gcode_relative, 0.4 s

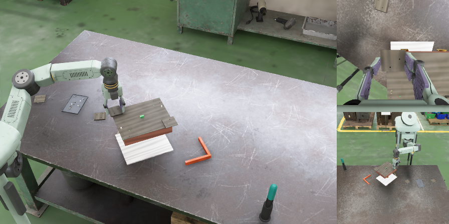R 723 -212 207, 1 1 -100, 70 -71 0, 58. Base. Camera -396 -983 1448, 66 29 -69, 39 -92 -1

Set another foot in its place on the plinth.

G91 G1 X0.1 Y0.5 Z-4.6 A0.0 B0.0 C0.0 S50.1
